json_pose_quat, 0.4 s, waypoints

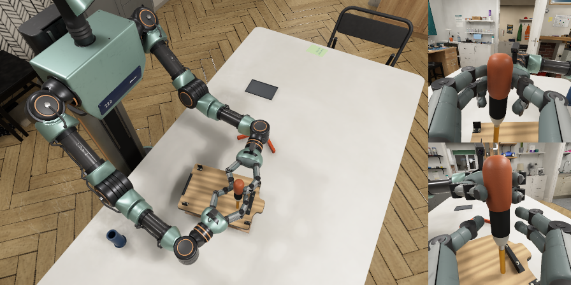R 667 -108 217, 19 98 -3, 98 -19 1, 44, tips 0 -31 146, 12 30 147, -12 30 147. L 668 -97 260, 15 -99 4, -99 -15 0, 27, tips 0 22 144, 12 -22 146, -12 -22 146. Base. Camera 831 -444 1088, -32 46 -83, 86 51 -5
{"right": {"position": [0.667, -0.108, 0.217], "rotation": [0.441, -0.550, -0.459, -0.540], "gripper": 0.044, "thumb": [0.000, -0.031, 0.146], "index": [0.012, 0.030, 0.147], "middle": [-0.012, 0.030, 0.147]}, "left": {"position": [0.668, -0.097, 0.260], "rotation": [0.469, 0.526, -0.451, 0.548], "gripper": 0.027, "thumb": [0.000, 0.022, 0.144], "index": [0.012, -0.022, 0.146], "middle": [-0.012, -0.022, 0.146]}, "base": [0.000, 0.000, 0.000]}

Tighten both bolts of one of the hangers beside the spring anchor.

{"left": {"gripper": 0.012, "thumb": [0.000, -0.010, 0.129], "index": [0.012, 0.004, 0.135], "middle": [-0.012, 0.004, 0.135]}}
